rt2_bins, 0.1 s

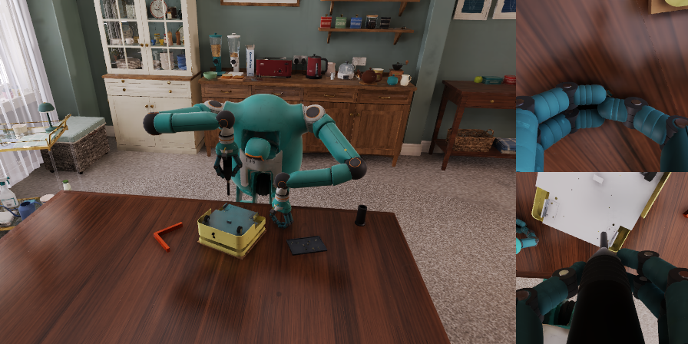R 328 -117 276, -6 1 -100, 8 -100 -1, 23, tips 0 -20 145, 12 21 147, -12 19 146. L 289 106 -2, 0 -1 -100, -54 -84 1, 0, tips 0 5 129, 12 -5 130, -12 -5 130. Base. Camera 1555 115 922, -89 -8 -46, -9 100 1

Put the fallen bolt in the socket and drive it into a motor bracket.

0 128 128 128 128 128 128 239 128 128 128 128 128 128 128 128 128 128 128 128 128 128 128 255 128 128 128 128 128 128 128 128 128 128 128 128
